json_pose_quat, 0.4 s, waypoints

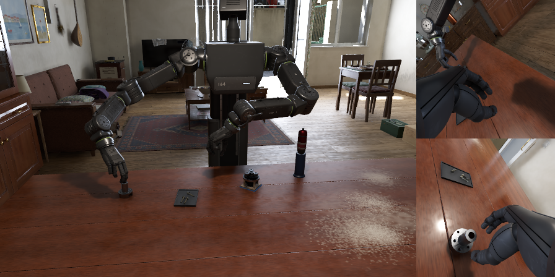R 517 -489 78, 0 0 -100, 77 64 0, 41, tips 13 12 104, 20 67 105, 5 66 106, -8 34 55, -18 33 50. L 424 -118 119, -4 -2 -100, 10 99 -2, 19, tips 13 -23 104, 20 -55 105, 5 -56 105, -8 -34 56, -18 -32 50. Base. Camera 1563 -241 582, -94 7 -33, 8 100 -1
{"right": {"position": [0.517, -0.489, 0.078], "rotation": [0.003, 0.423, 0.906, -0.001], "gripper": 0.041, "thumb": [0.013, 0.012, 0.104], "index": [0.020, 0.067, 0.105], "middle": [0.005, 0.066, 0.106], "ring": [-0.008, 0.034, 0.055], "little": [-0.018, 0.033, 0.050]}, "left": {"position": [0.424, -0.118, 0.119], "rotation": [0.017, -0.051, -0.999, 0.009], "gripper": 0.019, "thumb": [0.013, -0.023, 0.104], "index": [0.020, -0.055, 0.105], "middle": [0.005, -0.056, 0.105], "ring": [-0.008, -0.034, 0.056], "little": [-0.018, -0.032, 0.050]}, "base": [0.000, 0.000, 0.000]}

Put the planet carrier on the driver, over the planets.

{"right": {"position": [0.511, -0.475, 0.051], "rotation": [-0.002, 0.423, 0.906, 0.003], "gripper": 0.042, "thumb": [0.013, 0.012, 0.105], "little": [-0.017, 0.033, 0.050]}, "left": {"thumb": [0.013, -0.024, 0.105], "middle": [0.005, -0.055, 0.105], "ring": [-0.008, -0.034, 0.055], "little": [-0.018, -0.033, 0.049]}, "base": [0.000, -0.001, 0.001]}
